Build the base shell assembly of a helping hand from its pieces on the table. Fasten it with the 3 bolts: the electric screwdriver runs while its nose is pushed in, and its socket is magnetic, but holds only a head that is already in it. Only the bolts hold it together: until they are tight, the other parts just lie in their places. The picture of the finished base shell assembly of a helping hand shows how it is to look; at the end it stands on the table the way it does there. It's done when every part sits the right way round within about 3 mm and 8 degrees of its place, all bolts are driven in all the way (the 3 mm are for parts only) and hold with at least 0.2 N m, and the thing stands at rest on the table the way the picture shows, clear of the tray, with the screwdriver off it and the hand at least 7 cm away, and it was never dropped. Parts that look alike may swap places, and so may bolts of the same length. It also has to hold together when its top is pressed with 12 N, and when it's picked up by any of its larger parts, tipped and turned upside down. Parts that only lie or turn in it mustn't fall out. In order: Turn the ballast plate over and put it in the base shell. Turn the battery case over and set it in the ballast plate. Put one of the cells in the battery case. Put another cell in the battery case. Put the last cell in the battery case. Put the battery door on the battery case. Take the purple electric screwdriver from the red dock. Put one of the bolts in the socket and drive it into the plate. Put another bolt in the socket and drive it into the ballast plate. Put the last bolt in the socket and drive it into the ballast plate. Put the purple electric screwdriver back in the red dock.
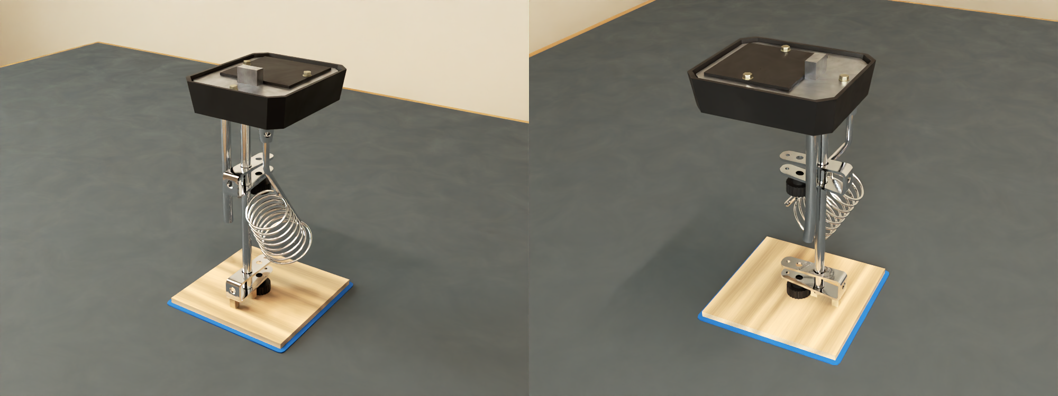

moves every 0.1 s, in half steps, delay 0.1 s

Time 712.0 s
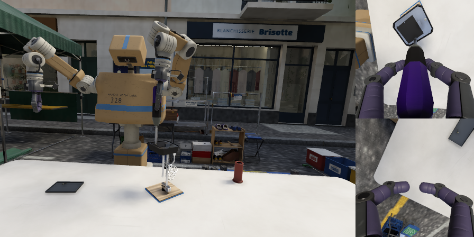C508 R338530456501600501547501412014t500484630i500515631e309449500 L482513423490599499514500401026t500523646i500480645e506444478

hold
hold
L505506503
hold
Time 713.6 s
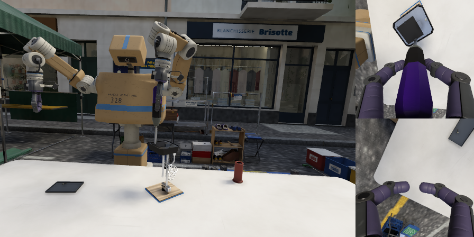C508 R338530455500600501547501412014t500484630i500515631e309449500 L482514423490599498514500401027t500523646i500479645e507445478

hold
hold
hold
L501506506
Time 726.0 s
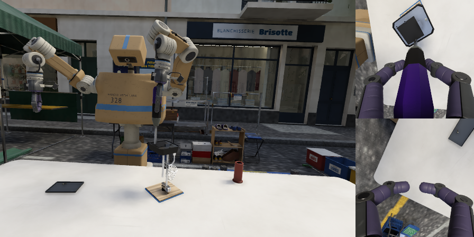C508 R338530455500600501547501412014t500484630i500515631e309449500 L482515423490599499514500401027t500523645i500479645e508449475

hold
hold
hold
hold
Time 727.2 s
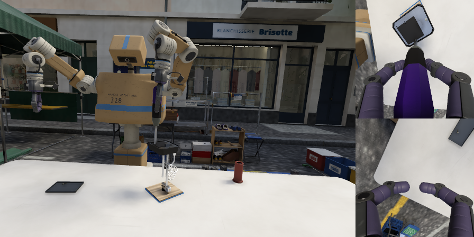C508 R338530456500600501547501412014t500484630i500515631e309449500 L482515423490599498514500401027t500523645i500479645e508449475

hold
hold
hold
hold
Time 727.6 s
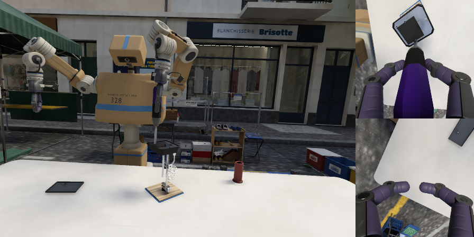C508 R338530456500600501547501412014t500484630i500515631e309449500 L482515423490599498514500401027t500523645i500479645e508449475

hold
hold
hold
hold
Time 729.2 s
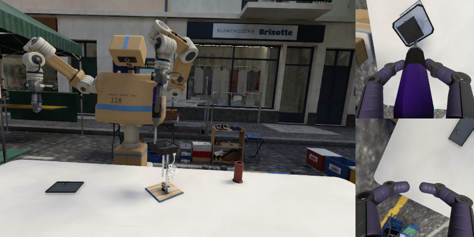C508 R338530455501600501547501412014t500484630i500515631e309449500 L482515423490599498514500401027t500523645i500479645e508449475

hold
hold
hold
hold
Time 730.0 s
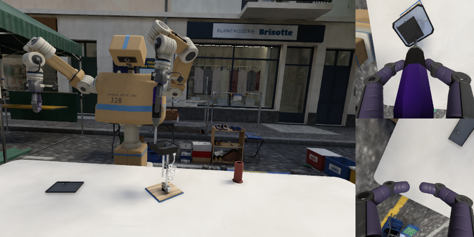C508 R338530456500600501547501412014t500484630i500515631e309449500 L482515423490599498514500401027t500523645i500479645e508449475

hold
hold
hold
hold
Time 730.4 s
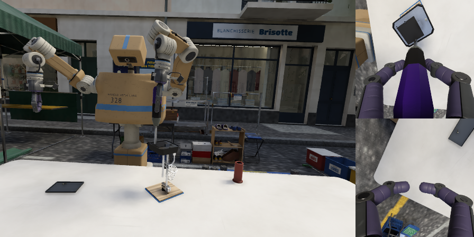C508 R338530456500600501547501412014t500484630i500515631e309449500 L482515423490599498514500401027t500523645i500479645e509449475

hold
hold
hold
hold
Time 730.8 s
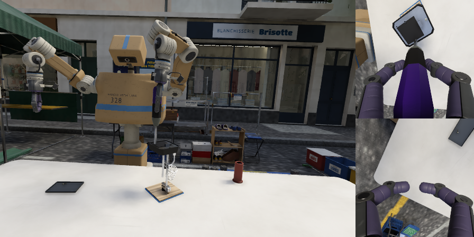C508 R338530456500600501547501412014t500484630i500515631e309449500 L482515423490599498514500401027t500523645i500479645e508449475

hold
hold
hold
hold
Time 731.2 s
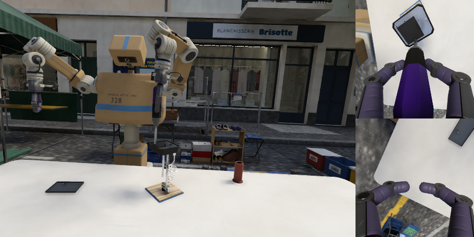C508 R338530456500600501547501412014t500484630i500515631e309449500 L482515423490599498514500401027t500523645i500479645e509449475

hold
hold
hold
hold
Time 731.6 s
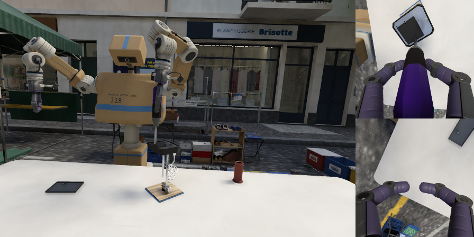C508 R338530456500600501547501412014t500484630i500515631e309449500 L482515423490599499514500401027t500523645i500479645e508449475

hold
hold
hold
hold
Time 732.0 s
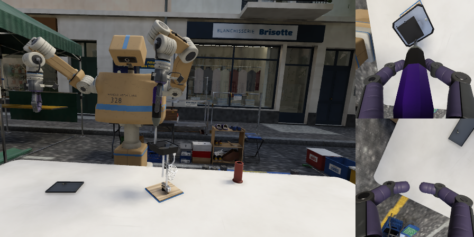C508 R338530456501600501547501412014t500484630i500515631e309449500 L482515423490599498514500401027t500523645i500479645e509449475

hold
hold
hold
hold
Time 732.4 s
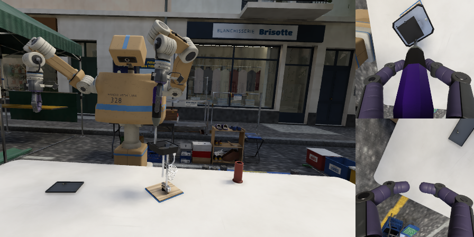C508 R338530456500600501547501412014t500484630i500515631e309449500 L482515423490599498514500401027t500523645i500479645e509449475

hold
hold
hold
hold
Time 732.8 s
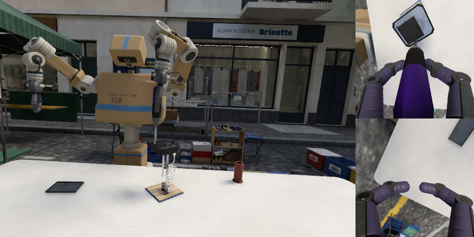C508 R338530456500600501547501412014t500484630i500515631e309449500 L482515423490599499514500401027t500523645i500479645e508449475

hold
Li500536482
hold
hold
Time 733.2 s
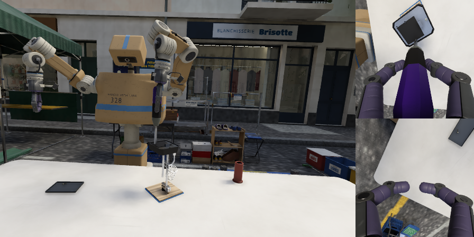C508 R338530456501600501547501412014t500484630i500515631e309449500 L481515423490599499514500401027t500523645i500479645e508449475

hold
hold
hold
hold
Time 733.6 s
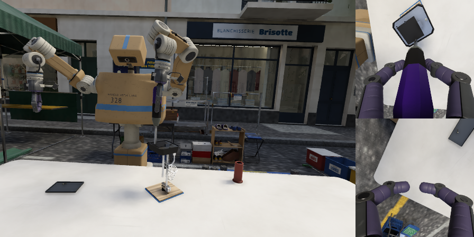C508 R338530456501600501547501412014t500484630i500515631e309449500 L482515423490599499514500401027t500523645i500479645e508449475

hold
hold
hold
hold
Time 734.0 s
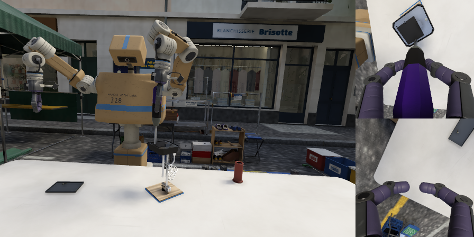C508 R338530456500600501547501412014t500484630i500515631e309449500 L482515423490599499514500401027t500523645i500479645e508449475

hold
hold
hold
hold
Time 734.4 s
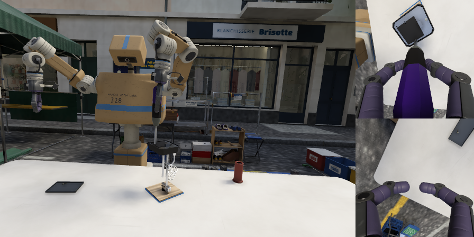C508 R338530456500600501547501412014t500484630i500515631e309449500 L482515423490599499514500401027t500523645i500479645e508449475

hold
hold
hold
hold
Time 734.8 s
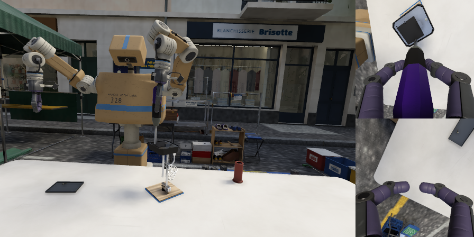C508 R338530456500600501547501412014t500484630i500515631e309449500 L482515423490599499514500401027t500523645i500479645e508449475

hold
hold
hold
L503502503
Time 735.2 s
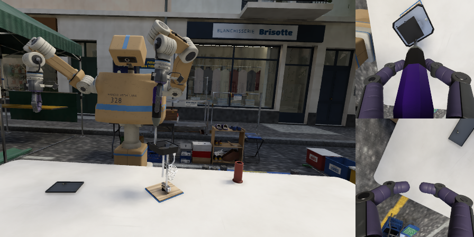C508 R338530455501600501547501412014t500484630i500515631e309449500 L481515423490599499514500401027t500523645i500479645e508449475

L503500503
L501498504e490496502
L501498504
hold
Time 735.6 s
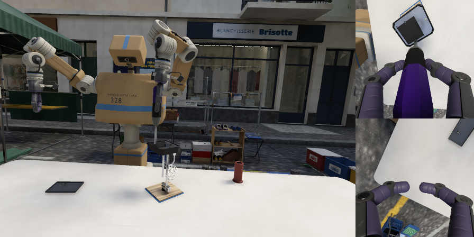C508 R338530455500600501547501412014t500484630i500515631e309449500 L482515423489599499514500401027t500523645i500479645e508448475

hold
hold
hold
hold
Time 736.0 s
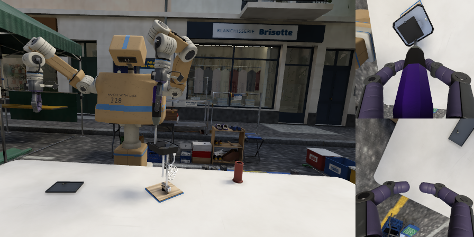C508 R338530455500600501547501412014t500484630i500515631e309449500 L482514423490599499514500401027t500523645i500479645e507448476

hold
hold
hold
hold
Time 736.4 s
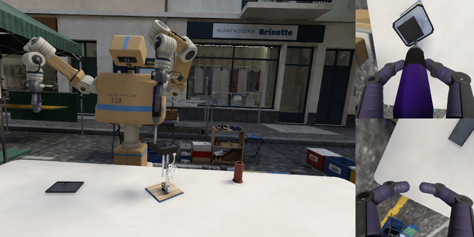C508 R338530456500600501547501412014t500484630i500515631e309449500 L482514423490599499514500401027t500523645i500479645e507448476

hold
hold
hold
hold
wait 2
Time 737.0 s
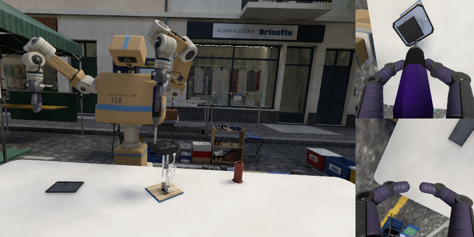C508 R338530455500600501547501412014t500484630i500515631e309449500 L482514423490599499514500401027t500523645i500479645e507448476

hold
hold
hold
hold
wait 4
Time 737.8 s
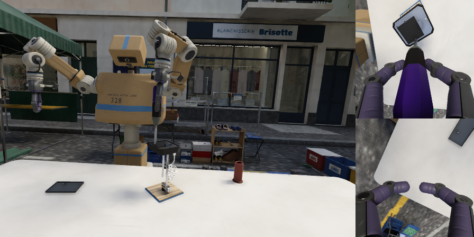C508 R338530456500600501547501412014t500484630i500515631e309449500 L482514423490599499514500401027t500523645i500479645e507448476

hold
hold
hold
hold
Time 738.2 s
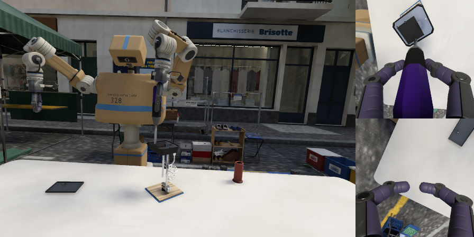C508 R338530456500600501547501412014t500484630i500515631e309449500 L482514423490599499514500401027t500523645i500479645e507448476

hold
hold
hold
hold
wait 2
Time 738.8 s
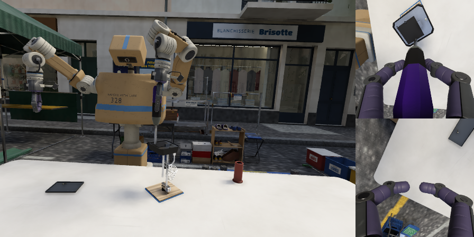C508 R338530456500600501547501412014t500484630i500515631e309449500 L482514423490599499514500401027t500523645i500479645e507448476

hold
hold
hold
hold
hold
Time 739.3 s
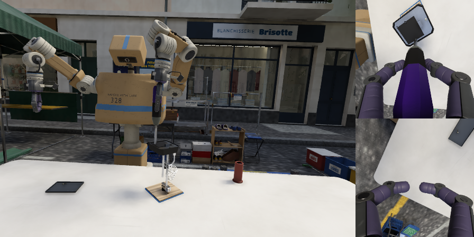C508 R338530456500600501547501412014t500484630i500515631e309449500 L482514423490599499514500401027t500523645i500479645e507448476

hold
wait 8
Li500537481
hold
hold
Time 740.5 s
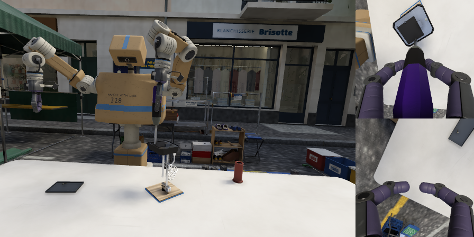C508 R338530456500600501547501412014t500484630i500515631e309449500 L482514423490599499514500401027t500523645i500479645e507448476

hold
hold
hold
hold
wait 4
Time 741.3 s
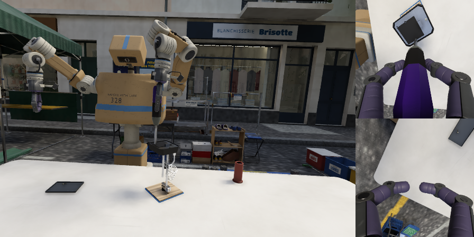C508 R338530456500600501547501412014t500484630i500515631e309449500 L482514423490599499514500401027t500523645i500479645e507448476

hold
Lt500475489
hold
hold
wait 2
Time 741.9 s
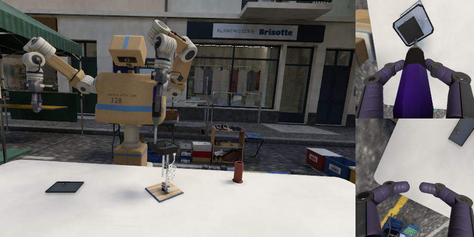C508 R338530456500600501547501412014t500484630i500515631e309449500 L482514423490599499514500401027t500523645i500479645e507448476

hold
hold
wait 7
L501500506
L501498506e494496501
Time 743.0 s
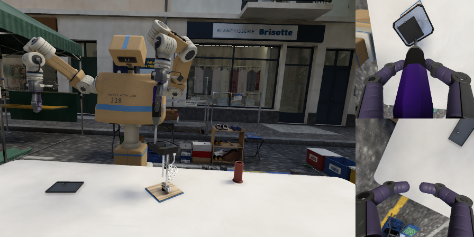C508 R338530456500600501547501412014t500484630i500515631e309449500 L482514423490599499514500401027t500523645i500479645e507448476

L503496503
hold
hold
hold
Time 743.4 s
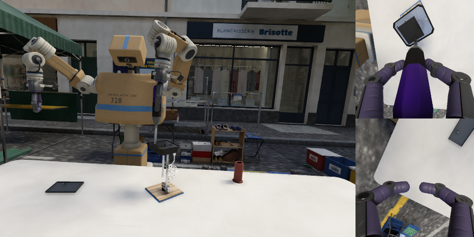C508 R338530455500600501547501412014t500484630i500515631e309449500 L482514423490599499514500401027t500523645i500479645e507447476

hold
hold
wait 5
L501496504
Le492496502
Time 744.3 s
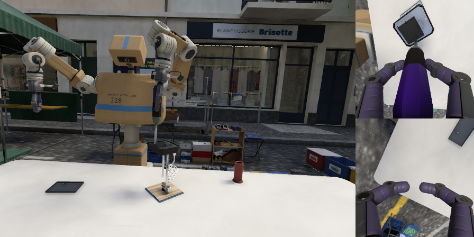C508 R338530455500600501547501412014t500484630i500515631e309449500 L482514423490599499514501401027t500523645i500479645e507447476

hold
hold
hold
hold
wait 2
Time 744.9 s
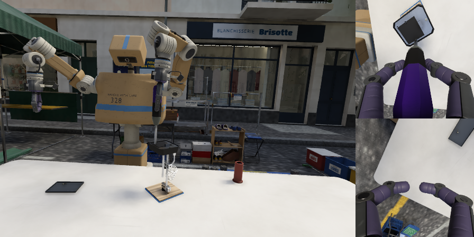C508 R338530455500600501547501412014t500484630i500515631e309449500 L482514423490599499514501401027t500523645i500479646e507446477

hold
hold
L501494504
hold
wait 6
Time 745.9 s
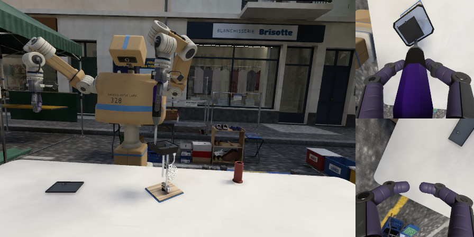C508 R338530455500600501547501412014t500484630i500515631e309449500 L482514423490599499514501401027t500523645i500479646e507446477

hold
Lt500475490
hold
hold
hold
hold
Li500537480
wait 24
